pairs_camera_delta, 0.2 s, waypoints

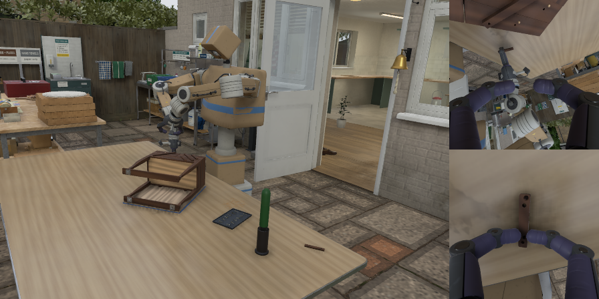R -295 80 1987, -3 97 26, -21 -26 94, 6, tips 0 -12 130, 0 11 130. L -276 -78 1680, -33 49 80, -94 -21 -27, 21, tips 0 19 130, 0 -19 130. Base. Camera 654, 4 -96 -28

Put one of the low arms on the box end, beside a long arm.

R: position x=-2 y=-15 z=-7 rotation rx=-3.1 ry=-0.7 rz=-1.7 grip=-6 thumb thumb_x=+0 thumb_y=+5 thumb_z=-2 index index_x=+0 index_y=-7 index_z=-4 | L: position x=-12 y=+5 z=+20 rotation rx=-3.3 ry=+4.1 rz=+7.1 thumb thumb_x=+0 thumb_y=+0 thumb_z=+0 index index_x=+0 index_y=+0 index_z=+0 | base forward=+0 left=+0 turn_left=+0.0
